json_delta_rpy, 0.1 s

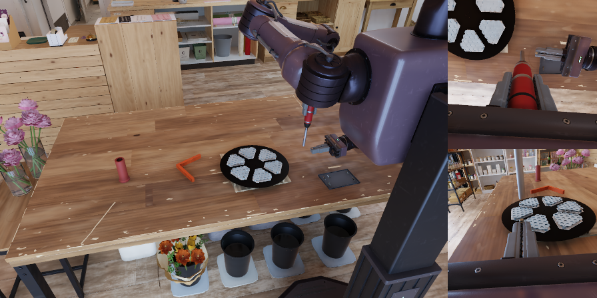R 452 -15 883, 0 99 -13, 100 0 0, 2. L 456 34 1074, 0 0 -100, 0 -100 0, 29. Base. Camera -520 563 1644, 80 -16 -58, -20 -98 -1

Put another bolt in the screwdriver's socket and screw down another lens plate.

{"right": {"grip": 0.00}, "left": {"position": {"x": -1.8, "y": -10.4, "z": 0.9}, "grip": 0.00}}
